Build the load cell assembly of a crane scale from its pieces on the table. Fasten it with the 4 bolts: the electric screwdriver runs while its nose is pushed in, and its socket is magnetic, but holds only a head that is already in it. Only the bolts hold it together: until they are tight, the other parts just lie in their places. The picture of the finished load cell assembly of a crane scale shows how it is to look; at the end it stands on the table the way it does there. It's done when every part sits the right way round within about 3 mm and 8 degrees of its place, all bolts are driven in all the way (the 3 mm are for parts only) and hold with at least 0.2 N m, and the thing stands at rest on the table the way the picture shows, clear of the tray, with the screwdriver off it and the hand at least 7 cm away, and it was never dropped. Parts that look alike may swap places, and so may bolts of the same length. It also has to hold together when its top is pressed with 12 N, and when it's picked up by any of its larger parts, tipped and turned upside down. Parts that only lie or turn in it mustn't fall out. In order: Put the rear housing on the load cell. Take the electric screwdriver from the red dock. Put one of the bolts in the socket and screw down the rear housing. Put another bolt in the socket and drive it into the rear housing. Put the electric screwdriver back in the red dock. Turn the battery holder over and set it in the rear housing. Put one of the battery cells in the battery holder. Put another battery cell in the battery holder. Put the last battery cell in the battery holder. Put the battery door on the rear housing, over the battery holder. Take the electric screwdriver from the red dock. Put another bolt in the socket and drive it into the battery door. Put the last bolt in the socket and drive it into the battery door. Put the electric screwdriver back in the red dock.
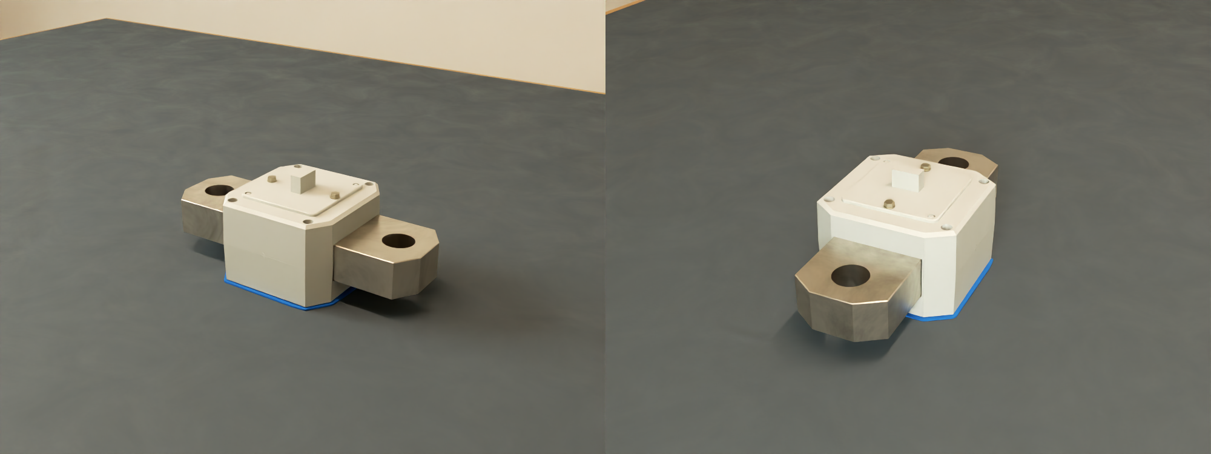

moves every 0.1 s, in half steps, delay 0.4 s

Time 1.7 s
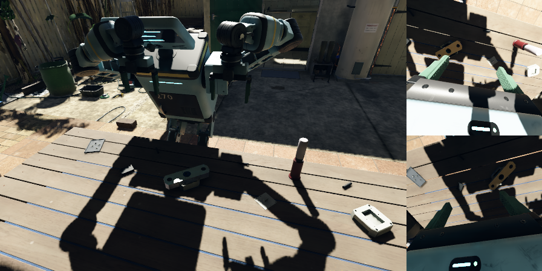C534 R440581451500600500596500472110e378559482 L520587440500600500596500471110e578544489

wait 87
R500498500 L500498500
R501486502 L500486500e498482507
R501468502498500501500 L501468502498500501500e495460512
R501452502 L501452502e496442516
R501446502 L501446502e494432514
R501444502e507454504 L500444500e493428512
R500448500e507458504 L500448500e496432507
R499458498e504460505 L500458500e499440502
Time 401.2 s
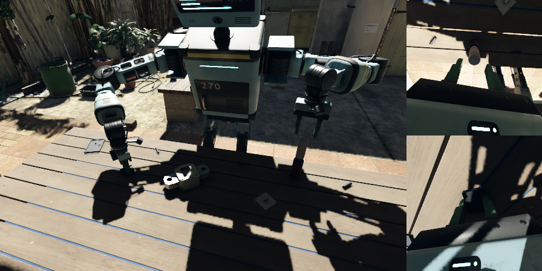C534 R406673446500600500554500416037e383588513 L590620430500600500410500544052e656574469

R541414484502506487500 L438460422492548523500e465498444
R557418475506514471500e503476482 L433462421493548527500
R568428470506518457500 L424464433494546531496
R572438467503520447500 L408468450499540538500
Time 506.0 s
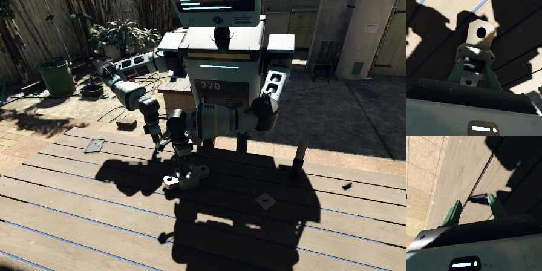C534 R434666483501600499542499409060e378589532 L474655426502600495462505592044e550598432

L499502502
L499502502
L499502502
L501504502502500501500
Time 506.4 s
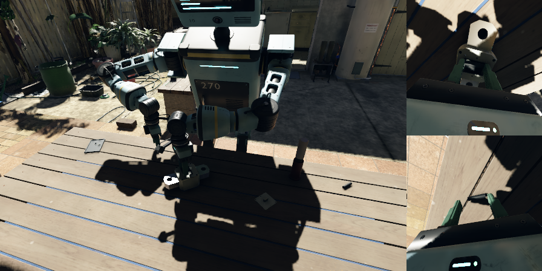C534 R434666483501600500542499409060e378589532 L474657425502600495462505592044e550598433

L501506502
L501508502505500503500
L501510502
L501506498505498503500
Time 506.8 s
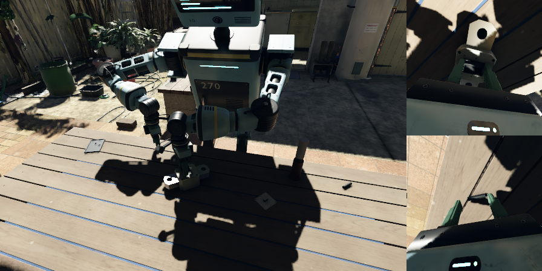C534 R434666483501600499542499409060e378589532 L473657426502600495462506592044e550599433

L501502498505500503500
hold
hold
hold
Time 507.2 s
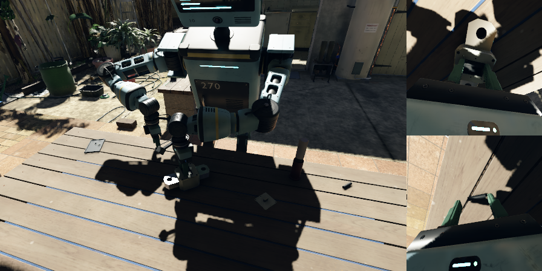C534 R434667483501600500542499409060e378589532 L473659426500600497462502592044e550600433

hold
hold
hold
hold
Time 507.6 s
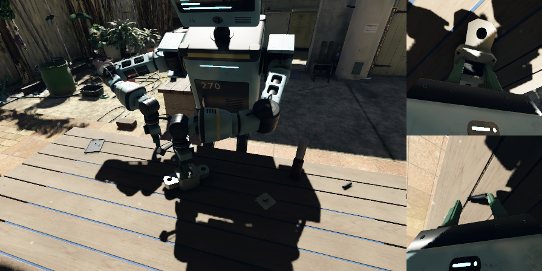C534 R434666483501600499542499409060e378589532 L474659426499600500462500592044e551600433

hold
hold
hold
hold
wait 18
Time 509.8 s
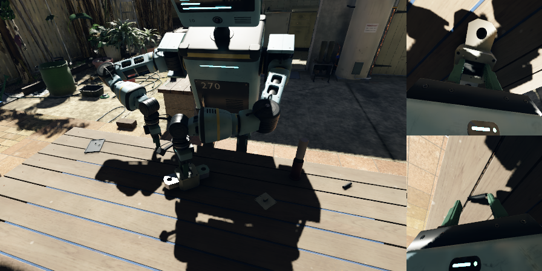C534 R434666483501600499542499409060e378589532 L474659426499600500462500592044e551600433

hold
hold
hold
hold
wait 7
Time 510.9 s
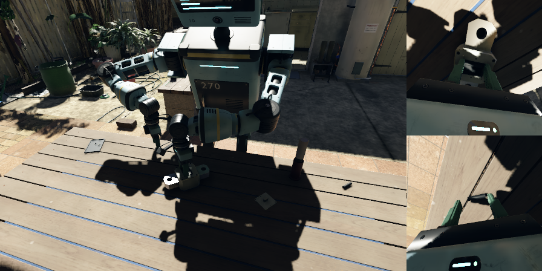C534 R434666483501600499542499409060e378589532 L474659426499600500462500592044e551600433

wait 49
L499500498500500500514
L499500498500500500508
L500500500
hold
L501498502
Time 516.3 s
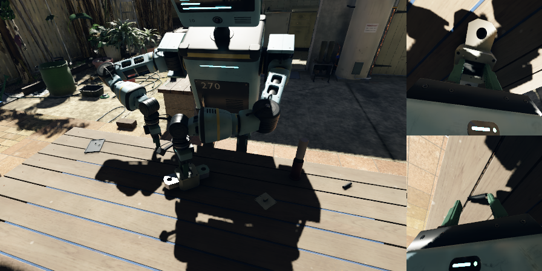C534 R434666483501600499542499409060e378589532 L474659426499600500462500592044e551600433

L500482500
L498466501
L499460502
L501464502
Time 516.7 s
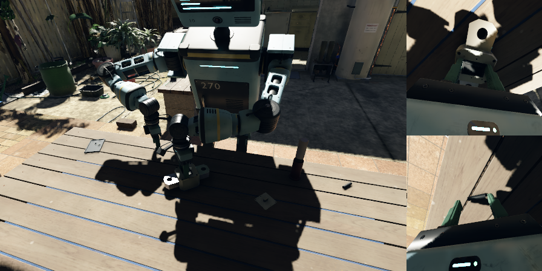C534 R434666483501600500542499409060e378589532 L474659426499600500462500592052e551600433

L500478500
L500494500
L500500500
hold
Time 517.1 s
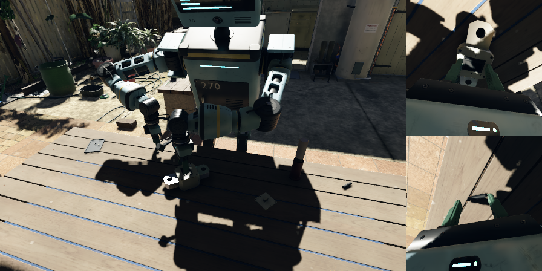C534 R434666483501600500542499409060e378589532 L473653426499600500462500592052e551597432

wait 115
L504492499
L514470498
L524444495
L534422496
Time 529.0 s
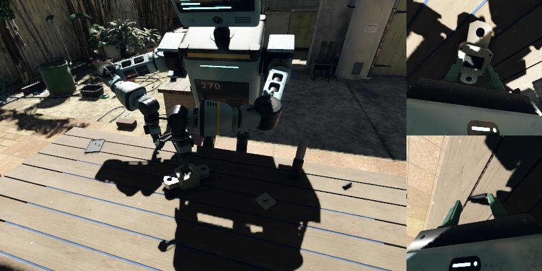C534 R434666483501600500542499409060e378589532 L474650426499600500462500592052e551596431

L541410497
L543408496e536446481
L549412496501502498500e542434481
L562424497501510498500e557434481
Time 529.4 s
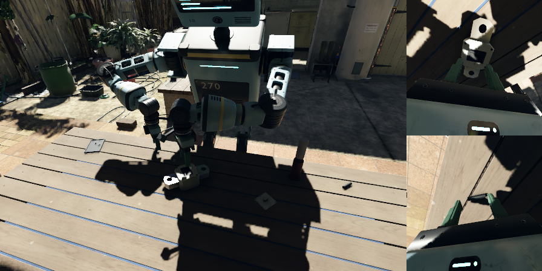C534 R434666483501600499542499409060e378589532 L477641425499600499462500592052e554593429

L578444496502518499500e577444484
L594470494500526500500
L604488491500532500505
L606498492501536498500
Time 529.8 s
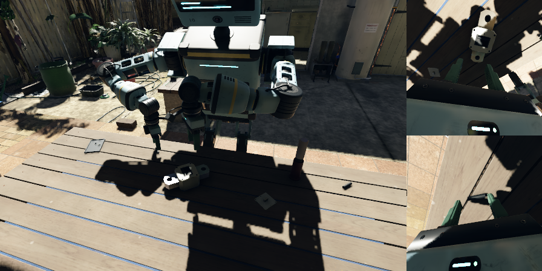C534 R434666483501600499542499409060e378588532 L488622425499600499464500593052e563581425

L602498493501536498500
L605500495502536499497
L605500495502534499500
L602500493501534498500
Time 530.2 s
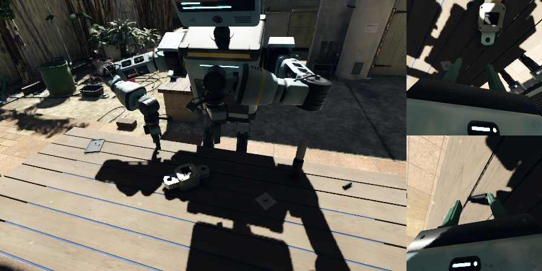C534 R435666483501600500542499409060e378589532 L511616423499600499487501599057e587575423

L600498492499534498500
L602502491500534500500e596496543
L605504490502536499503
L604502491501536498500
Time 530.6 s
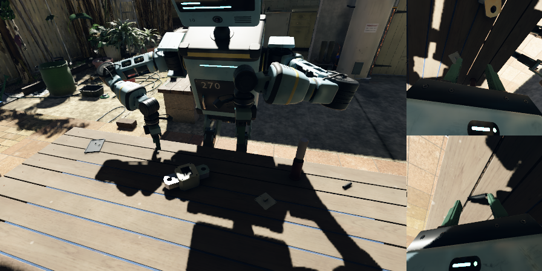C534 R435666483501600499542499409060e378589532 L531616422499600500510500599054e604576426

L600500492499534498500
L600502494499534498500
L602500493500536500500
L604500493500536500500
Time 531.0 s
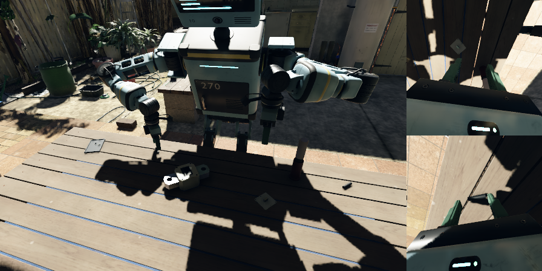C534 R435666483501600499542499409060e378589532 L556616419499600500540500592057e630576438

L606502492499534498505
L604500493499534498500
L602500493500534500500
L600504494500534500500
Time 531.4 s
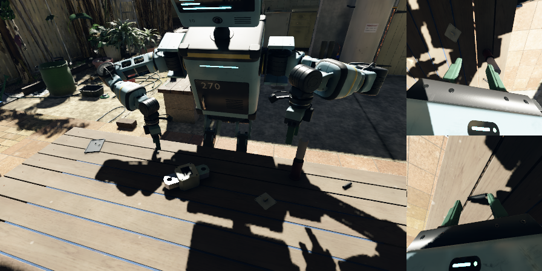C534 R434666483501600499542499409060e378589532 L576616418499600500560501580057e642576449

L598514494501532498500
L586528496499526498500
L572542496499518498503
L560552497499512498500
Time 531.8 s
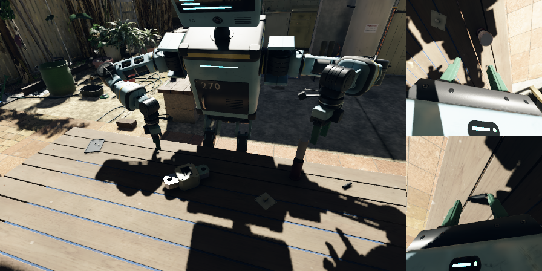C534 R434666483501600499542499409060e378589532 L598616416499600500578501563062e654574466

L546558499500508500500
L537560500500504500495
L531560499
L527560499
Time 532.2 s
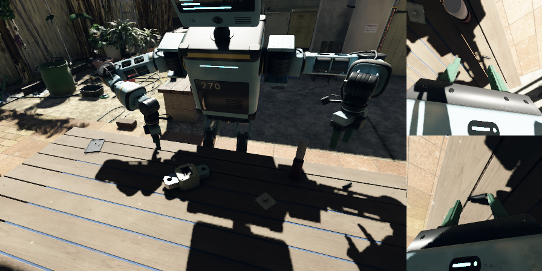C534 R434666483501600499542499409060e378589532 L616623415500600500588500548065e660572478

L527564499
L527564499
L525562501
L527560499
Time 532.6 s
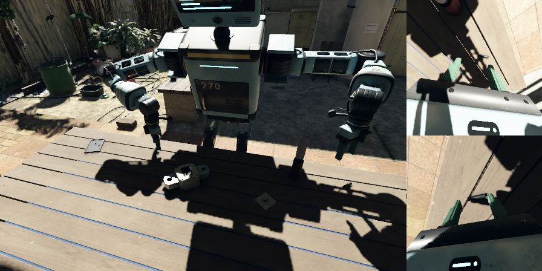C534 R434666483501600499542499409060e378589532 L624637415500600500589500546060e661572482

L526558497
L526558497
L526556497
L524552497
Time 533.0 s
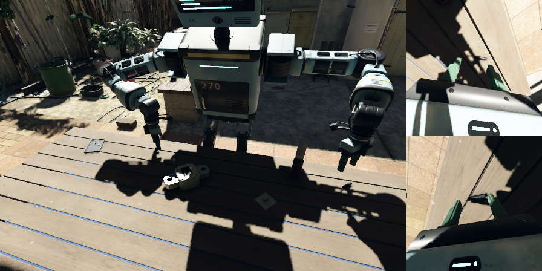C534 R434666483501600499542499409060e378589532 L630650415500600500589500546060e661572482

L518540499
L508520500
hold
hold
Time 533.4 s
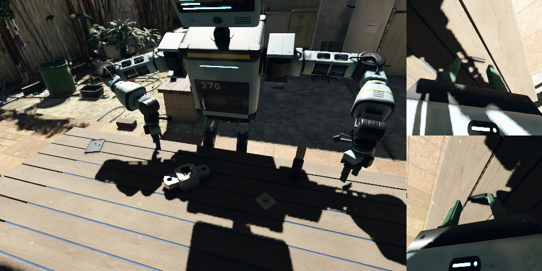C534 R434666483501600499542499409060e378589532 L636664414500600500589500546060e660575479

hold
hold
hold
hold
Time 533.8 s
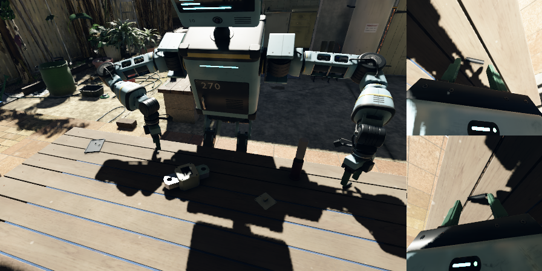C534 R434666483501600500542499409060e378589532 L637667414500600500589500546060e660576479

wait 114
L501500502500500500480
L499504504
L500506506500500500468
L498508507
L498508507500500500487
L500512506
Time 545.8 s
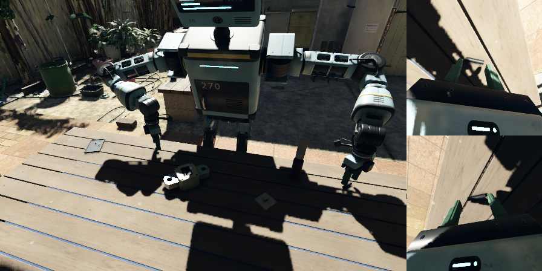C534 R434666483501600500542499409060e378589532 L637667415500600500589500546040e660575479

L499514504
L499512502
L500508500
hold
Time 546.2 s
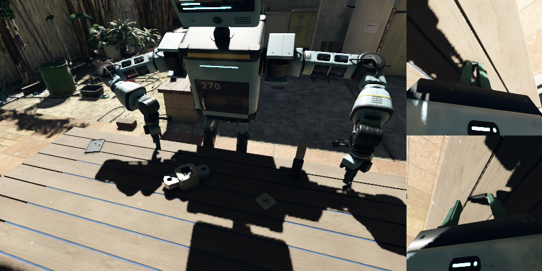C534 R434666483501600500542499409060e378589532 L637669416500600499589501546012e660575479

L500502500
L503502495
L505502490
L507502488
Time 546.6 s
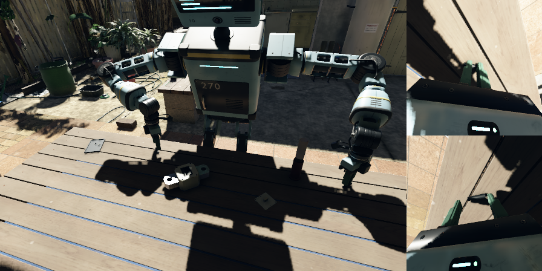C534 R434666483501600500542499409060e378589532 L637671416500600500589500546012e660576479

L507500488
L507500488
L508502485
L508502485
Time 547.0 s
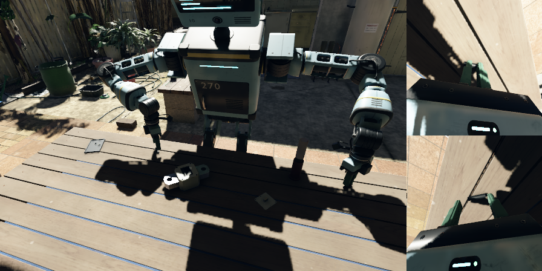C534 R434666483501600499542499409060e378589532 L638671415500600500589500546012e660576478

L507502488
hold
hold
L500498500
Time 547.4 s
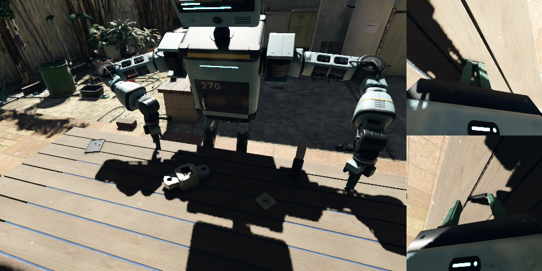C534 R434666483501600499542499409060e378589532 L639671412500600500589500546012e659577477

L500494500500500500521
L499486502
L495482506500500500536
L496482507
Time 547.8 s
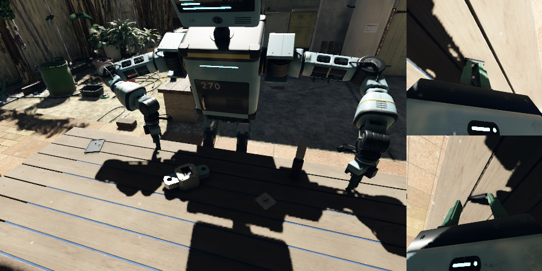C534 R434666483501600500542499409060e378589532 L640671411500600500589500546012e659578476

L495484506
hold
L499498502
hold
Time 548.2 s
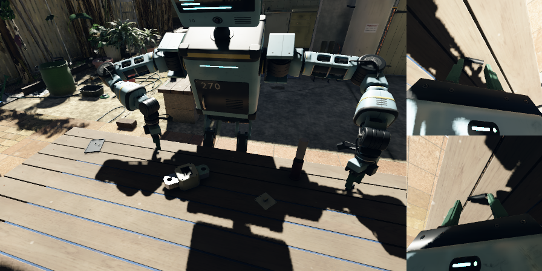C534 R434666483501600499542499409060e378589532 L639668411500600500589500546055e659577477

hold
hold
hold
hold
hold
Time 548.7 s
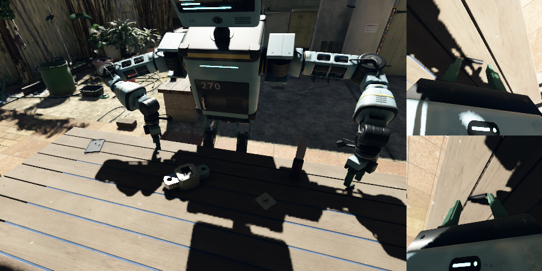C534 R434666483501600500542499409060e378589532 L639666412500600500589500546057e660576478

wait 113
L500502500
L499512498495498497500
L499526498490498495500
L500528500
L501520498498500499500
hold
L500502500
hold
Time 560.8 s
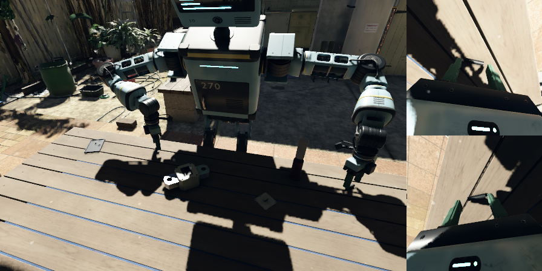C534 R434666483501600500542499409060e378589532 L639669412502600496588500547057e660576478

hold
hold
hold
hold
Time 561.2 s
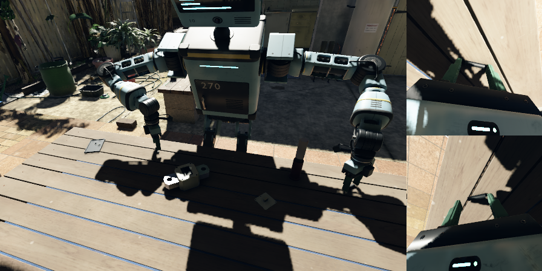C534 R434666483501600500542499409060e378589532 L639672412502600495588500547057e659577477

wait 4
L500500500500500500460
L500500500500500500460
L500500500500500500460
L500500500500500500490
L500500500500500500490
L500500500500500500490
hold
hold
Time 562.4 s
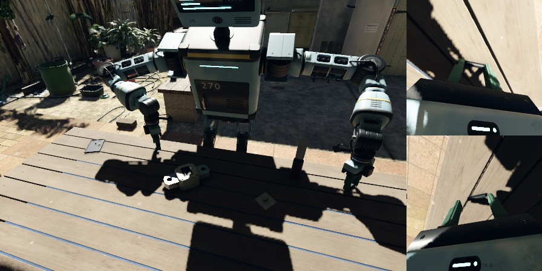C534 R434666483501600500542499409060e378589532 L639672412502600495588500547044e659577477

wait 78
L500498500
L492478500
L479452500
L467426501
L459410503
L460404505
L460404505
L459404503
